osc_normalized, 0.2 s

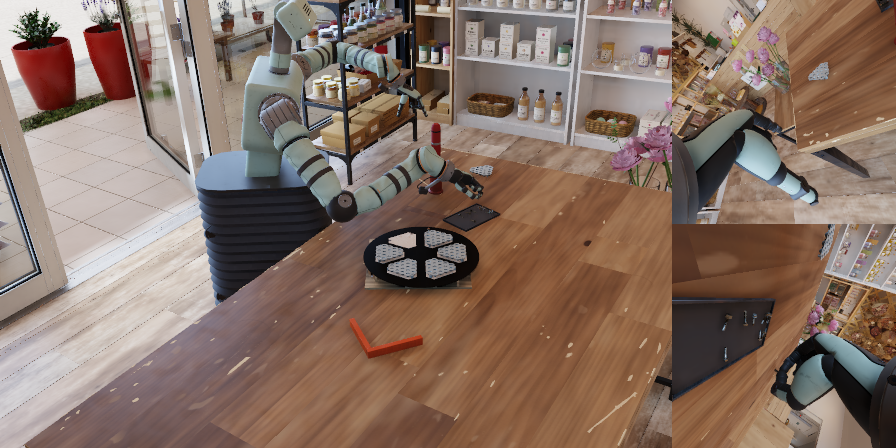R 649 -287 76, 59 -61 -52, 65 75 -15, 0, tips 15 34 90, 16 45 91, 5 37 57. L 501 262 145, 0 1 -100, -98 17 0, 61, tips 13 11 103, 13 -89 104, 5 -37 62. Base. Camera 302 -2095 1007, -4 88 -48, 100 1 -7

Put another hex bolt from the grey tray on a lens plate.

[-0.022, -0.028, 0.049, -0.036, -0.028, 0.082, 0.99, 0.000, 0.000, 0.000, 0.000, 0.000, 0.000, 0.000, 0.000, 0.000, 0.000, 0.000, 0.000, 0.000, 0.000, 0.000, -0.51, 0.000, 0.000, 0.000, 0.000, 0.000, 0.000, 0.000, 0.000, 0.000, 0.000, 0.000, 0.000]
